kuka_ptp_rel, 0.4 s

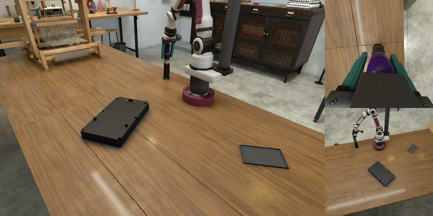R joints 100 8 132 -8 32 -8, -59 -319 150, -4 -21 -98, -98 18 0, 52. Camera 803 615 538, -57 -64 -52, -75 66 1

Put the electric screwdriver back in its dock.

PTP_REL {A1 0.09, A2 -14.78, A3 2.61, A4 -3.84, A5 14.28, A6 -4.07}
